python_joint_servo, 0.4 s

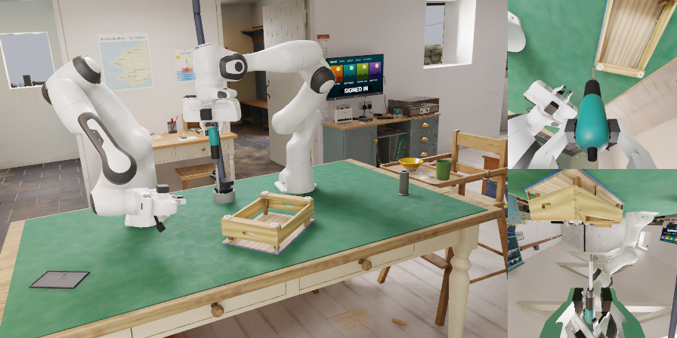R joints -99 33 74 156 48 62 29, 390 -287 177, 0 99 -16, -100 -1 -3, 19. L joints -11 42 91 96 -43 86 -139, 392 -151 397, 1 -1 -100, 68 73 1, 35. Camera 1746 -580 650, -89 37 -27, 40 91 -6
right.servo_j([-1.729, 0.572, 1.289, 2.725, 0.839, 1.089, 0.501])
right.gripper.move(0.019)
left.servo_j([-0.184, 0.731, 1.580, 1.673, -0.746, 1.493, -2.431])
left.gripper.move(0.035)

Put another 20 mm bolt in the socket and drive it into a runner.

right.servo_j([-1.887, 0.358, 1.333, 2.667, 0.658, 1.096, 0.422])
right.gripper.move(0.017)
left.servo_j([-0.632, 0.768, 1.857, 1.998, -0.740, 1.445, -2.458])
left.gripper.move(0.025)
